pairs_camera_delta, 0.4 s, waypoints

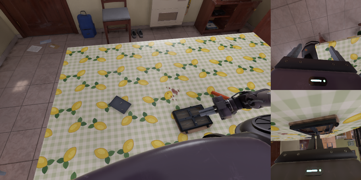R 361 126 705, -84 37 41, 8 82 -57, 6. L -503 350 446, 0 57 82, 18 -81 56, 98. Base. Head -20 55. Camera 698, 0 -57 -82

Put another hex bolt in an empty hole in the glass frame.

R: position x=+0 y=+1 z=+4 rotation rx=-0.5 ry=+0.3 rz=+0.0 grip=-3 | L: position x=+0 y=+0 z=+0 | base forward=+0 left=+0 turn_left=+0.0
